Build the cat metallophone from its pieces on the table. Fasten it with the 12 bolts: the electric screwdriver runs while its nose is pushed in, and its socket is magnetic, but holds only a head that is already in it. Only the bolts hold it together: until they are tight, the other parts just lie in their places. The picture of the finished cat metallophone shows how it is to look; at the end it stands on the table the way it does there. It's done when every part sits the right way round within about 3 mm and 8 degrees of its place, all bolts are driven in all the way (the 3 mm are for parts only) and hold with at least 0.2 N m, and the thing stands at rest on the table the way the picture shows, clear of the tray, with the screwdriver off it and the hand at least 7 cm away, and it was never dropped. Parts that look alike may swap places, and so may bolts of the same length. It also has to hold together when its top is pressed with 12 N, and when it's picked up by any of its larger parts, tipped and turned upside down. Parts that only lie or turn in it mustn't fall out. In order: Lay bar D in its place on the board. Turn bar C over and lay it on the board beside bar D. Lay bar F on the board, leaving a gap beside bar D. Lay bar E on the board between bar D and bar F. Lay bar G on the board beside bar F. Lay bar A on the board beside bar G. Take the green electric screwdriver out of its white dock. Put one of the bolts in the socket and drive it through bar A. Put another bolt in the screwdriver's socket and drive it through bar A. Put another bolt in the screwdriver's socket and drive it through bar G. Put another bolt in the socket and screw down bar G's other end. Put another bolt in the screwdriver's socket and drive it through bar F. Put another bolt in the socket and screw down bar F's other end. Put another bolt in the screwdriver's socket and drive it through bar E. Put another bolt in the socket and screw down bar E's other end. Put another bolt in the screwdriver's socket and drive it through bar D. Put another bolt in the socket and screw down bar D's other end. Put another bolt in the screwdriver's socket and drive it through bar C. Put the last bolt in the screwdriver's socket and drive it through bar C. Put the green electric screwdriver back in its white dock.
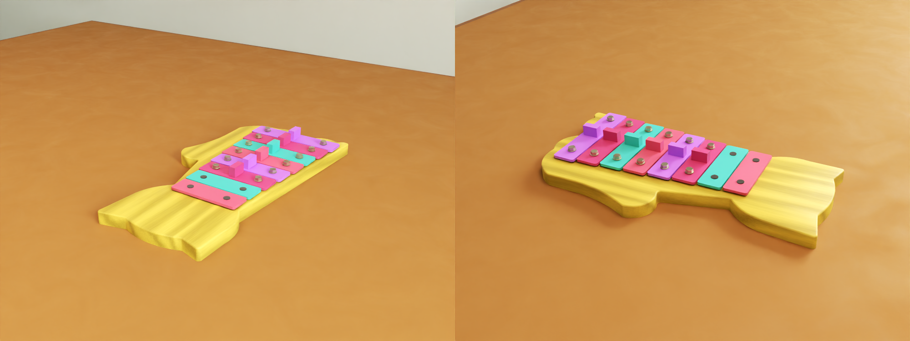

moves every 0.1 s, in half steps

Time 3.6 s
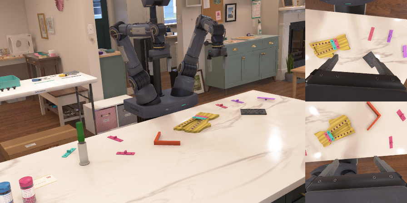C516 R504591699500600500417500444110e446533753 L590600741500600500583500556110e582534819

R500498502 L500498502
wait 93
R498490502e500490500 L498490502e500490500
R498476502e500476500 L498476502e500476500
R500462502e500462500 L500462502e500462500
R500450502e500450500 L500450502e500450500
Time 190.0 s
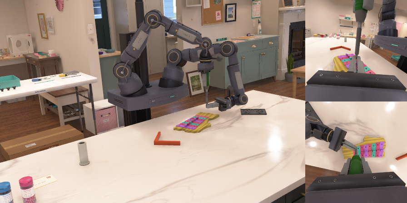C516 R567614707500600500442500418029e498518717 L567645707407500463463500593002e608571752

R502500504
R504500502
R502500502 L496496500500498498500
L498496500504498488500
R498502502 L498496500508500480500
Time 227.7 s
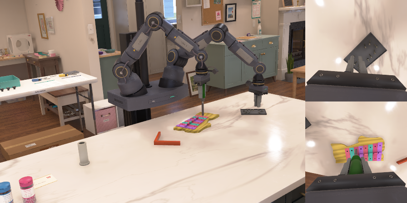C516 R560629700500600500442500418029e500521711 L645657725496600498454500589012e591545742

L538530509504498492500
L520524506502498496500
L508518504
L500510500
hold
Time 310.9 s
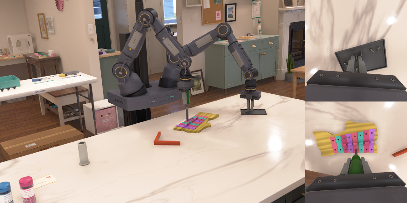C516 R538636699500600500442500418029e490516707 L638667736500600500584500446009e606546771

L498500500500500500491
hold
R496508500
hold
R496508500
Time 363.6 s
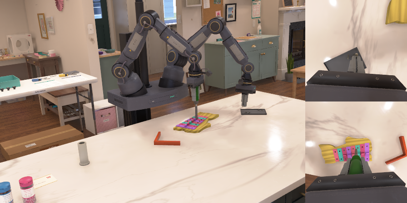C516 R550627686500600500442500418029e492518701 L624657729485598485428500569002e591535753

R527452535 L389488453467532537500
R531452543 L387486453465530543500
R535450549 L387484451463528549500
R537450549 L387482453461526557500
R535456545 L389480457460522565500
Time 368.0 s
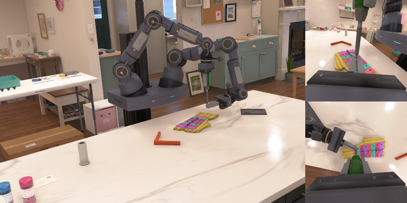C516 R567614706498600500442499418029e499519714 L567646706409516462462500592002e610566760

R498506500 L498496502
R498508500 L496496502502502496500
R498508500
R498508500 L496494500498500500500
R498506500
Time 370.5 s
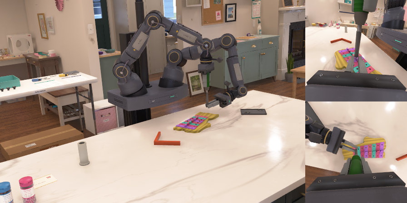C516 R567615706500600500442500418029e498519713 L567645706410521463462500592011e609562760

hold
R496496500 L500500502
R494494500 L504498504
R490492498 L512498506502502498500
R482490494 L526500513504504490500
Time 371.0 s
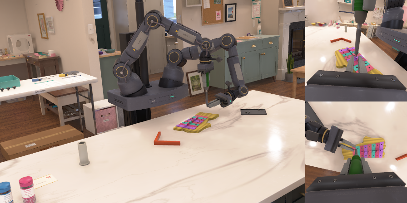C516 R566615706500600500442500418029e498519713 L570645707410522464463499593011e609562760

R470492489 L540502517507510478500
R458496485 L547504523509522466500
R445500479 L553506529509534452500
R433508472 L555508533507544444500
R423516470 L557508533505556440500
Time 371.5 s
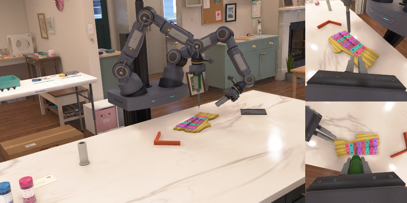C516 R553616700500600500442500418029e489514710 L584647715420559492492502600011e603550756

R421526468 L557508531499564442500
R429530470 L555508527493570448500
R439536476 L555510527489574454500
R450536481 L553510523485578460500
R464530487 L551508521479580467500
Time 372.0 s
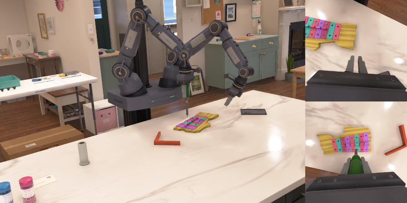C516 R536626693500600500442500418029e481512705 L600650722461589525558502582011e592539749

R480520494 L548508517477580473500
R490514498 L548508515477584477500
R496508500 L544508511476582483500
R498502502 L540510509476584489500
L538510509478584493500
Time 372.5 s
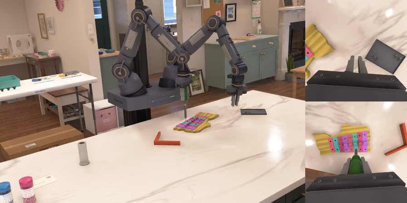C516 R535629692500600500442500418029e482512704 L612653725495598520599502516011e590533754

L536508507480584498500
L536508507482586502500
L532510509484586504500
L530510509486586506500
L528510509490588506500
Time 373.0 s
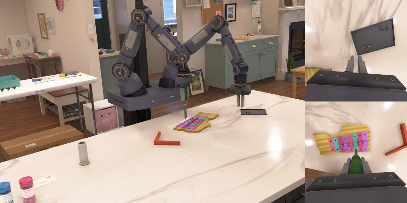C516 R535629693500600500442500418029e482512704 L622656727502600504578501438011e597535766

L526512509494582504500
L522514507496570504500
L516518506496556504500
L510520506498540502500
L504518504498524500500
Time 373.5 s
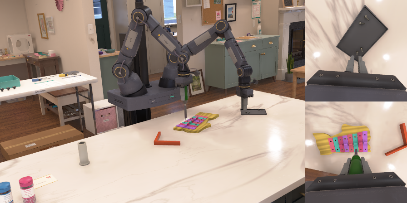C516 R535629693500600500442500418029e482512704 L627661729500600500535500406011e603542774

L500512502
L498508500500502500500
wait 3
L498498502
hold
hold
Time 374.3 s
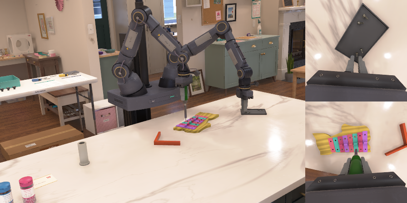C516 R535629693500600500442500418029e482512704 L627663729499600500533500406011e605544774

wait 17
R496500502
R494504502
R492508504
R492508504
R494508504
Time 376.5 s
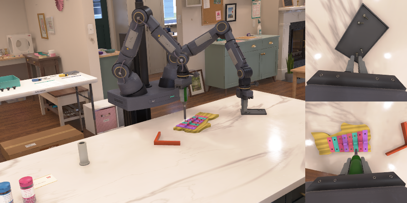C516 R534631693500600500442500418029e483513704 L627663729499600500533500406011e605544774

R494508504
R494506504
R494506502
R496506502
R498506500
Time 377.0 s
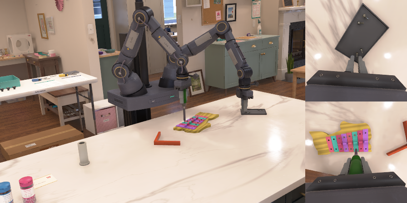C516 R533633694500600500442500418029e484513704 L627663729499600500533500406011e605544774

R498506500
R498506500
R498506502
R498506502
R498498500
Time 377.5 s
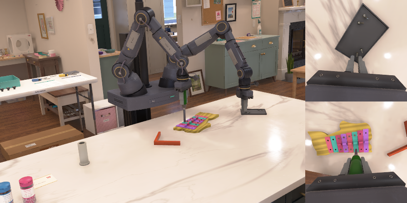C516 R533635694500600500442500418029e486514704 L627663729499600500533500406011e605544774

hold
hold
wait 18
R498500502 L500500500500498500500
R498504502 L502502500500496500500
R498508500 L504506502500494500500
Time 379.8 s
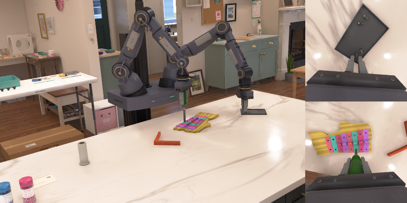C516 R533635694499600500442500418029e486514704 L627663729499600500535500406011e605544773

R496510500 L502508502500492500500
L500508502
L500506500
R496506500 L500506500
L498504500
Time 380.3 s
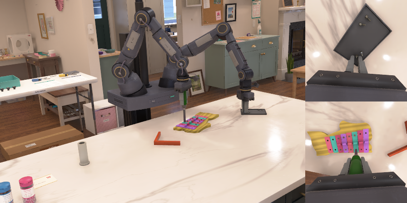C516 R533636694500600500442500418029e486515703 L628666729499600500538500407011e606546773

hold
hold
hold
hold
hold
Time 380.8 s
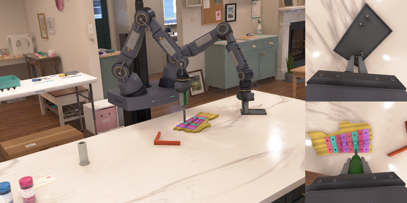C516 R533636694500600500442500418029e487515703 L628666729499600500538500407011e606546772

hold
hold
hold
L498498500500500500497
R496508500 L498498500500500500506
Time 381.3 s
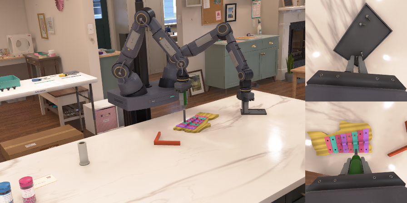C516 R533636694500600500442500418029e487515703 L628666729499600500538500407011e606546773

hold
R496508500
R496508502 L498498500500500498508
L498496500
L500494502500500500500
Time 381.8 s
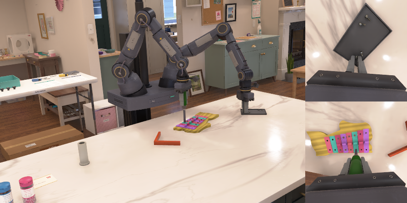C516 R533637694500600500442500418029e487515703 L628666729500600500538500407009e606546772

R496508500 L502494506
L504496508
L502500506
L500502502
hold
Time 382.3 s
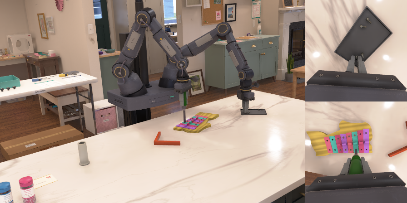C516 R533637694500600500442500418029e487515703 L629666730499600500538500407009e606546773

L498500502500500500514
L498498502
hold
L494498498
L492498496500500500505
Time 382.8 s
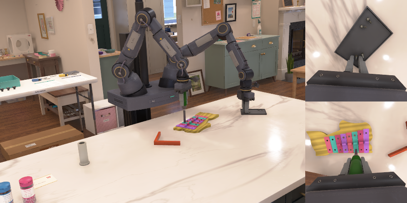C516 R533637694500600500442500418029e487515703 L629666730499600500538500407021e606546773

L492500498500500500490
L494504500
L496504502
L496504502500500498483
R496500500
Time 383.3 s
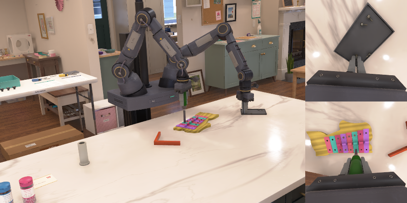C516 R533637694500600500442500418029e487515703 L628667730500600500538500407003e606546772

R498498500
R498500500
hold
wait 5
R496500500
R496498500
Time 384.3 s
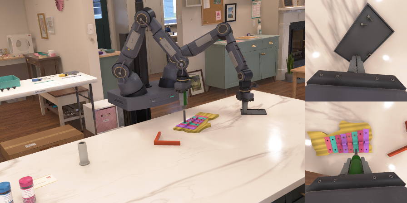C516 R533636694500600500442500418029e487515703 L628667730500600500538500407002e606546772

R496494500
R498484502
R498476502
hold
hold
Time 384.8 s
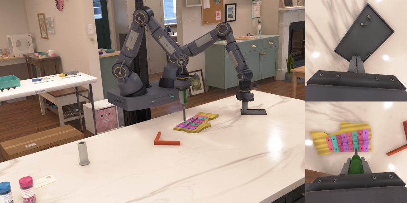C516 R533633694500600500442500418029e485513704 L628667730500600500538500407002e606546772

hold
hold
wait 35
R498492500 L498496500
R500486500 L498490500
R504480502 L496478500500496500500
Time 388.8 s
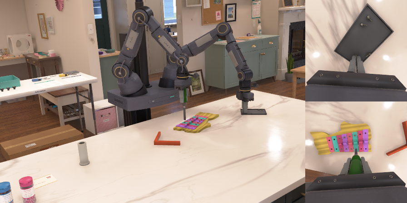C516 R534632694500600500442500418029e484513704 L628666730500600500538500408002e606546773

R508478506 L494466500500490500500
R512478508 L488462498500476498500
R512480508 L482466496502458498500
R518476508 L474476493504440496500
R524472509 L468486491508424494500
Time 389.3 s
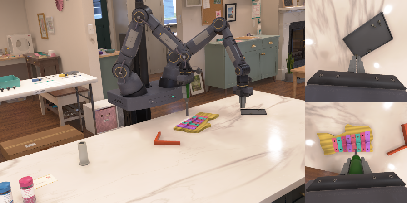C516 R538626696500600500442500418029e483512706 L624658729502600502570501429002e600538770

R528472511 L462492489510416494500
R530472513 L460492489514412492500
R532472515 L460494491518414494500
R534472515 L456494491520414496500
R538472517 L454492489524412501500
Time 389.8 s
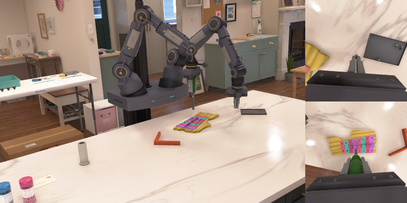C516 R548619699500600500442500418029e485512709 L613657726498598519600502504002e592534754

R538472517 L452490489526412505500
R538472517 L448492489528414509500
R538472515 L444492487528416515500
R536472513 L440490485527416521500
R534472513 L440490483527420529500
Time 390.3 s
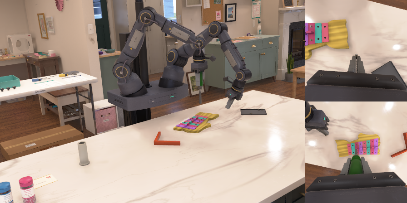C516 R558611703499600500442500418029e490514711 L599655722463588530566502576002e590541744

R530478513 L437488478525420537500
R524488511 L435486474519424540500
R518492510 L433484472515426546500
R516494508 L433482470509430554500
R514498506 L433480468502436562500
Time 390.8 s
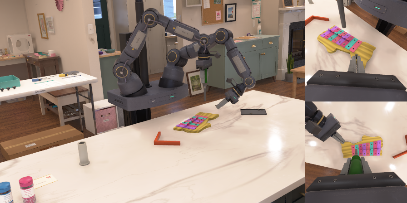C516 R565609706500600500442500418029e494516713 L581651714417556500501502600002e600552748

R510502504 L431478466496440568500
R504506502 L439478468490450566500
R500506502 L447478475487462558500
R498504502 L458482481487474546500
R498504500 L470486487489484534500
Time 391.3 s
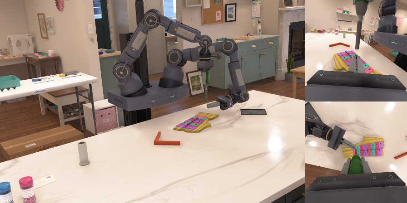C516 R566611707500600500442500418029e496517713 L568646707407506464464500593002e610569758

R498504500 L484492494494492518500
R498502502 L492498498
R498500502
L498498500
hold
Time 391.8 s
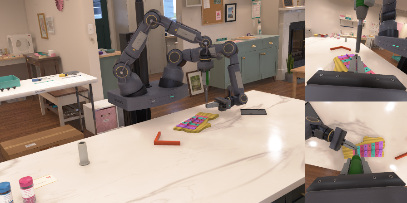C516 R567612707500600500442500418029e497518713 L567645706408500462462499592002e611573759

hold
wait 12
R496498500
R496504500
R498508498
R498508498
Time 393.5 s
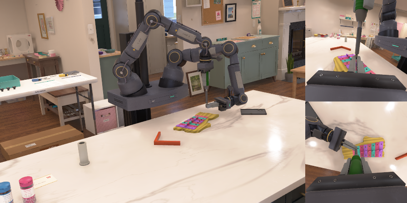C516 R567614706500600500442500418029e497518713 L567645706408500462462499592002e611573759

R498506500
R498502502
R500502502
R502502502
R502502502
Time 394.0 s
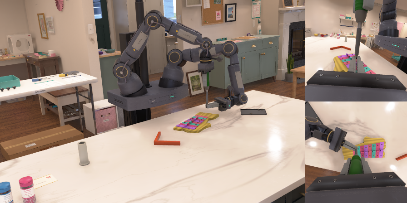C516 R567614706500600500442500418029e498519713 L567645706408501462462499592002e611573759

R502500502
R502500502 L496496502500500500500
L496496502504500490500
L498498502508500480500
R498502500 L498498502509500474500
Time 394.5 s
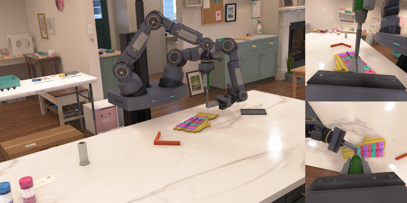C516 R568615707498600500442499418029e499520713 L567645706408512462462499592002e610568759

R498502500 L500498502509500476500
R498504500
R498506500 L496496502502500498500
R498508500 L496496500500500500500
L496496500
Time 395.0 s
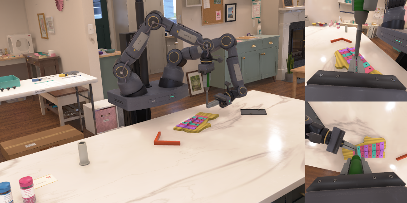C516 R568615707499600500442500418029e499520713 L567646706410521463462500592003e608561759

R498506500
R496504500
R496500500
R498496498
hold
